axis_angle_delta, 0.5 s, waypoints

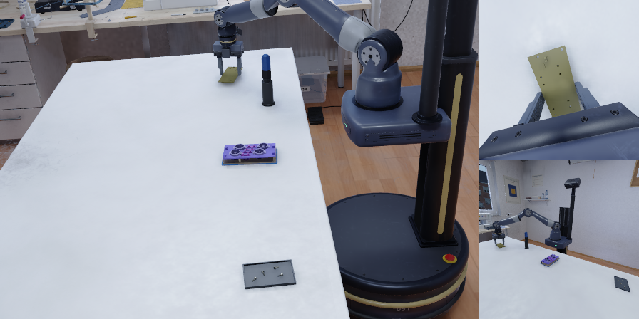R 557 -411 23, 0 -1 -100, -97 22 0, 63. Base. Camera 443 1758 900, 4 -86 -51, -100 -1 -8

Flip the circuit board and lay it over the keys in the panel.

position: 0.9 18.4 6.7; rotation: -0.33 0.33 0.88 10.8; gripper: 5.3
base: 0.0 0.0 0.0
